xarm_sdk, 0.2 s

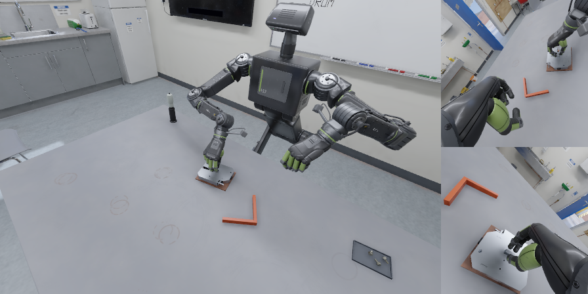R 493 -19 55, 3 1 -100, 97 24 3, 10, tips 15 33 125, 24 58 125, 6 58 126, -10 42 59, -21 41 54. L 461 304 243, -1 -1 -100, -82 57 0, 12, tips 17 -28 107, 17 -67 108, 6 -43 74, -10 -40 66, -21 -39 59. Base. Camera 993 422 714, -60 -50 -63, -65 76 2
right.set_servo_cartesian([493.1, -18.7, 54.9, 178.3, 0.0, 104.2])
right.set_gripper_position(87)
right.move_thumb(15.1, 33.3, 124.6)
right.move_index(23.8, 57.8, 125.4)
right.move_middle(6.1, 58.3, 125.8)
right.move_ring(-9.7, 42.0, 58.6)
right.move_little(-21.5, 40.6, 53.6)
left.set_servo_cartesian([461.0, 303.8, 243.4, -179.9, -0.8, -124.5])
left.set_gripper_position(109)
left.move_thumb(16.9, -27.8, 106.7)
left.move_index(17.2, -66.7, 108.0)
left.move_middle(6.3, -43.5, 73.8)
left.move_ring(-9.9, -39.6, 66.3)
left.move_little(-20.8, -38.9, 59.4)
base.move(0.0, 0.0, 0.0)

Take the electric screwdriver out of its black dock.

right.set_servo_cartesian([493.5, -18.3, 77.3, 178.2, 0.0, 104.2])
right.set_gripper_position(160)
right.move_thumb(15.2, 30.0, 124.7)
right.move_index(23.7, 63.2, 125.5)
right.move_middle(6.1, 63.5, 125.9)
right.move_ring(-9.8, 41.0, 63.1)
right.move_little(-21.5, 39.6, 57.2)
left.set_servo_cartesian([461.0, 303.8, 243.5, -179.9, -0.7, -124.5])
left.move_thumb(16.8, -27.3, 106.9)
left.move_index(17.8, -66.3, 108.0)
left.move_middle(6.3, -43.5, 73.9)
left.move_ring(-9.9, -39.7, 66.4)
left.move_little(-20.7, -38.9, 59.4)
base.move(0.0, -0.2, 0.0)
